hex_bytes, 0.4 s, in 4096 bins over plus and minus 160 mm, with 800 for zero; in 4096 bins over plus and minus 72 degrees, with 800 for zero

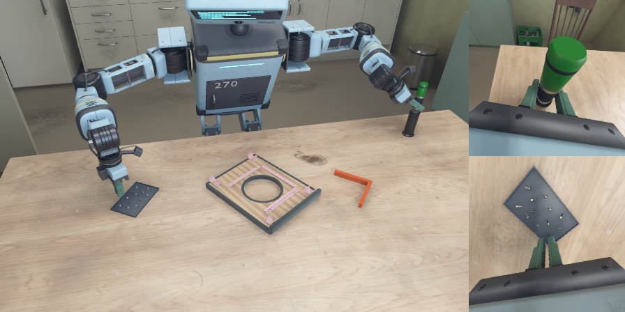R -381 814 895, 0 100 0, 62 0 -79, 8. L 723 738 1301, 82 57 -8, -10 0 -99, 31. Base. Camera 876, -1 60 80, 100 1 0

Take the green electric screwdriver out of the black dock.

800800800800800800EAD86C80B7BA800800800FFF800800800
